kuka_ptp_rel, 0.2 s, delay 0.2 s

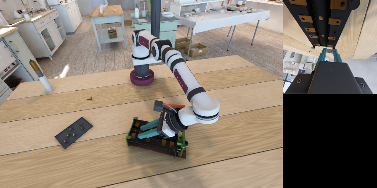R joints -7 76 30 -81 124 -98, 497 -85 111, -30 -65 -69, 91 -42 0, 24. Camera 762 -117 539, -74 10 -66, 17 98 -4

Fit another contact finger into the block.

PTP_REL {A1 0.09, A2 1.90, A3 -2.50, A4 -0.50, A5 0.66, A6 -0.84}
GRIP(17.9)
